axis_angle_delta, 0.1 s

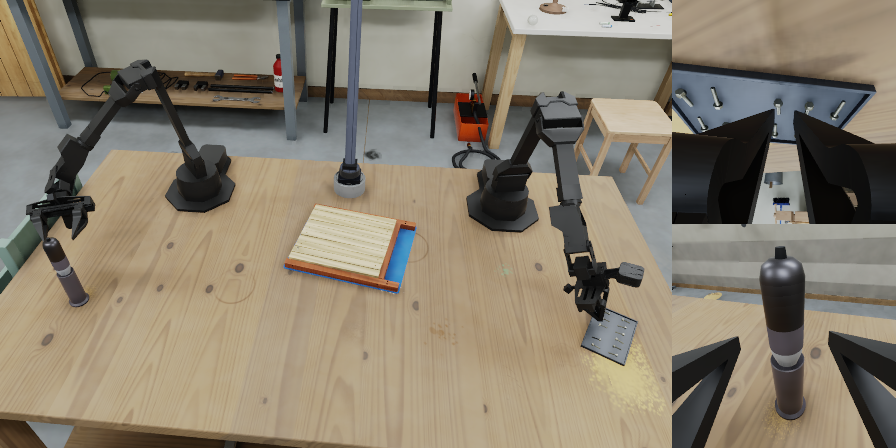R 473 -665 166, 91 33 -26, 34 -94 0, 60. L 477 638 32, 23 47 -85, -90 43 -1, 13. Camera 1300 84 1005, -74 -7 -66, -10 100 0

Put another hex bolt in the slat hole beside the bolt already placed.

right position: 0.0 0.0 0.0; rotation: 0.11 0.07 0.99 0.2
left position: 0.4 0.2 -0.3; rotation: 0.85 0.26 -0.45 0.3; gripper: 1.3
